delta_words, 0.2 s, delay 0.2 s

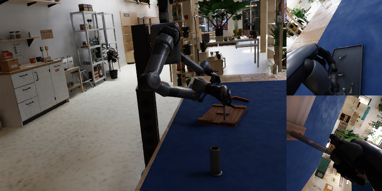R 401 435 1303, 5 31 -95, 100 3 6, 0, tips 66 96 78, 24 34 80, 6 29 69, -12 26 64. L 574 558 2208, 0 100 0, -87 0 -50, 0, tips 17 -36 108, 25 -56 109, 6 -44 75, -13 -40 66. Base. Camera 576, -3 25 97, 99 11 0

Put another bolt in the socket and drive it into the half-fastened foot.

R down 4 tipaway 0t501499501i500501493m500503493r500503493 L down 10 cw 1t500500500i500500500m500500500r500500500 B500500500
